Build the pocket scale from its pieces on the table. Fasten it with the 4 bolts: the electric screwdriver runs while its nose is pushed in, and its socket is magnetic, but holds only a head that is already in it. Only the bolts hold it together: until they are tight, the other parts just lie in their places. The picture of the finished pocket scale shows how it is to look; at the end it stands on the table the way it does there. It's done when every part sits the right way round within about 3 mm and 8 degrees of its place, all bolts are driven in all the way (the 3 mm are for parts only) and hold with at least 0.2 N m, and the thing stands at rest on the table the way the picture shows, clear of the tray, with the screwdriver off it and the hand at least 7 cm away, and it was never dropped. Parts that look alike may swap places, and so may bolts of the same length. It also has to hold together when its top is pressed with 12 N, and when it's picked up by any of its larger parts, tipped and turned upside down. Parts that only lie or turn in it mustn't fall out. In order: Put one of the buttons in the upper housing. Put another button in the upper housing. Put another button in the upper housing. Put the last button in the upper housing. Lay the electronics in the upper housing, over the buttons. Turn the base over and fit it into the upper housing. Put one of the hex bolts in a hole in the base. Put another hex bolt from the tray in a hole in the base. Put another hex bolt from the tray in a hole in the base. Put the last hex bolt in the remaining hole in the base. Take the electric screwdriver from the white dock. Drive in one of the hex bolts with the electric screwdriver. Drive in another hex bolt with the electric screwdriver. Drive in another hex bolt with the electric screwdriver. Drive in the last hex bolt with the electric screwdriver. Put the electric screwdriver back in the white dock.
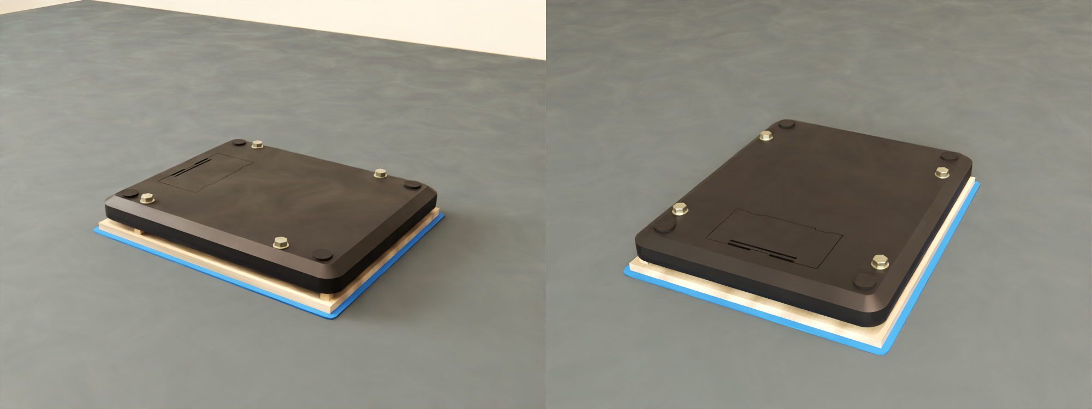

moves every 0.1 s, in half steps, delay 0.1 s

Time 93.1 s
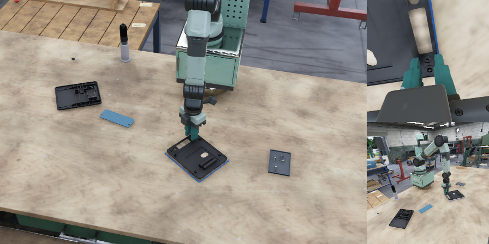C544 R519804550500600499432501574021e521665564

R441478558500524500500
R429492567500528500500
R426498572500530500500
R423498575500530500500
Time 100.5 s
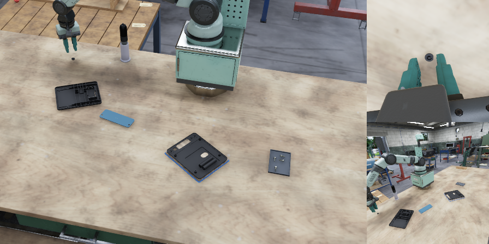C544 R382800679499600500590501544026e445691659

R505532486500522500497
R508536486500524500500
R506532492500520500500
R504526495
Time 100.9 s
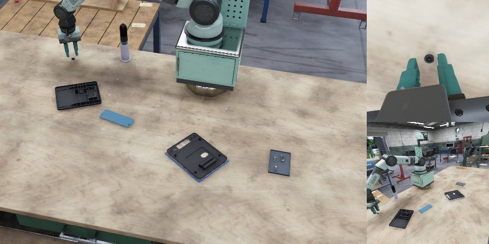C544 R383806677499600500595501531028e443694657

R501518498
R500510500500500500500
R500506500
R500506500
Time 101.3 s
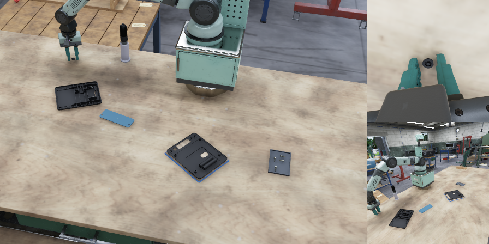C544 R384810676499600500596501527026e443697656

R500506500500500500503
hold
R500502500500500500497
hold
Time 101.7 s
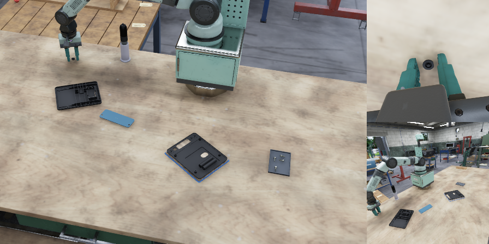C544 R383811676499600500596501527029e442698656

hold
hold
R500502500
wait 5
Re497504488
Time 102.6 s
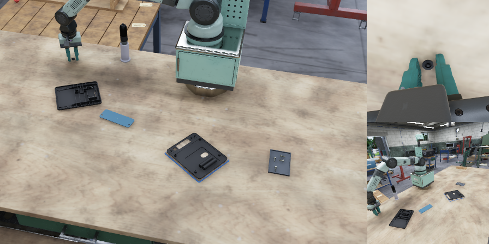C544 R384811676500600500596500527024e442698656

hold
hold
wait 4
R500498500
R500496500
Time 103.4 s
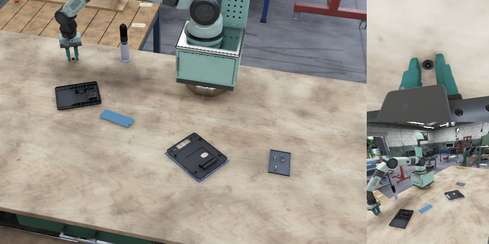C544 R384811676500600500596500527024e442698655

hold
R500498500500500500497
hold
hold
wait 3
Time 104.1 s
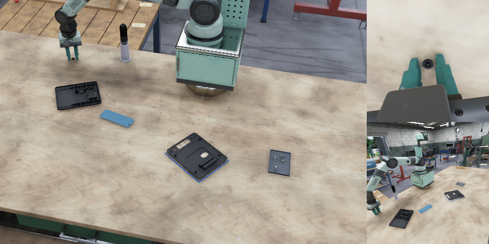C544 R384810676499600500596501527024e442698655

hold
R500500500500500500497
hold
R500500500500500500497
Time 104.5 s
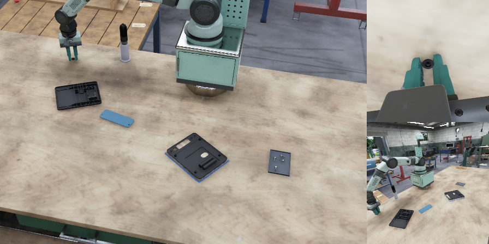C544 R384810676499600500596501527018e442698655

hold
R500500500500500500497
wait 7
Re496504482
hold
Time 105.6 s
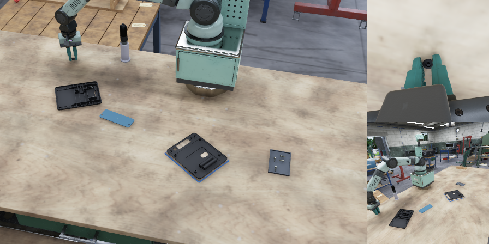C544 R384810676499600500596501527015e442698655

hold
hold
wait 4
R500498500
R500486500
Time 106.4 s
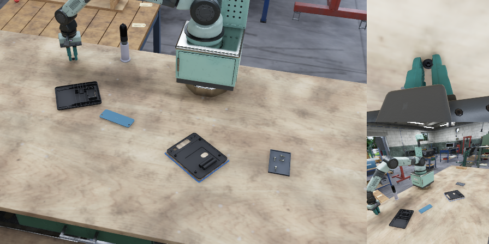C544 R384810676499600500596501527015e442698653

R502472497
R512454484500504500500
R526446469500508500500
R543462447500512500500
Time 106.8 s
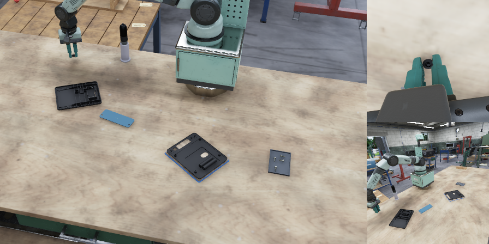C544 R385803674499600500597501525015e443693651

R557486428501516498500
R565498421501518498500
R568498421500518500500
R566498422498516499500
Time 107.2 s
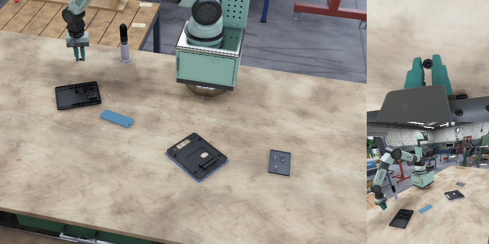C544 R398799659499600501599501513015e447679641

R566498422498516499500
R566498422500518500500
R565498421500518500500
R565496421500518500500
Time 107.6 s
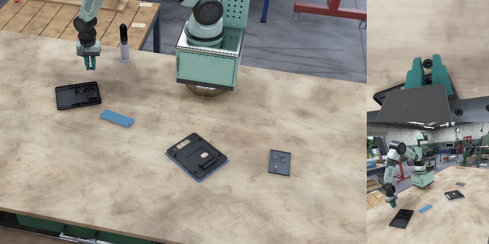C544 R412799642499600500600501500015e452671630

R566494422500518497500
R568496424500516497500
R569498419500516500500
R569500419500518500500
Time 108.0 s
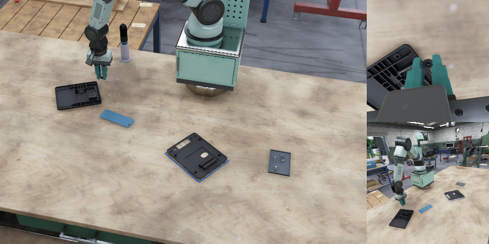C544 R427798626500600500599500488015e458665618

R565498421500518500500
R562498424500516500500
R564498423498516499500
R565500421498518499500
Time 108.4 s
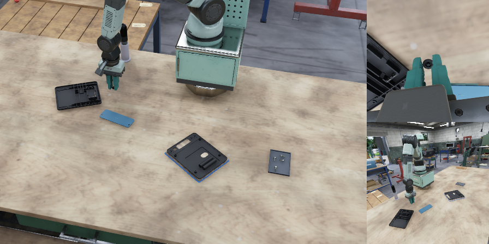C544 R440798609499600500597501475015e465661607

R565500421500518500500
R566500420500518500500
R566498422500516500500
R565498424500516500500
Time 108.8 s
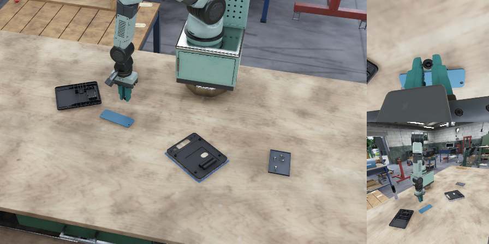C544 R454798592499600500593501463015e474660595

R568498424498518499500
R568500424498518499500
R569500422500516500500e580504438
R569502419500516500500
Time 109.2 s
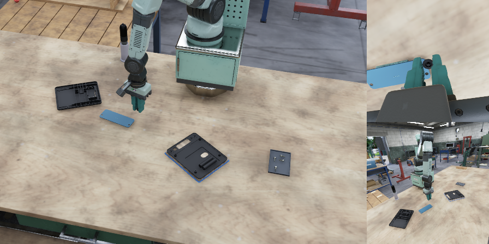C544 R469797576500600499587500451015e487659582

R570502420500518500500
R570502420500518500500
R569500422500518500500
R566500422500518500500
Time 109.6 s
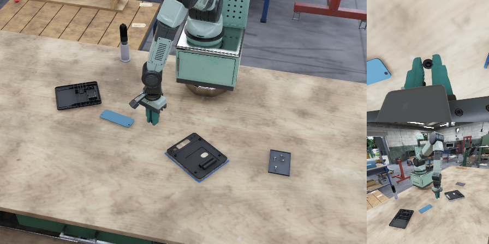C544 R484798559500600500580500440015e508662569

R565500421500518500500
R562500422500516500500
R556500430500514500500
R545512444500512500500
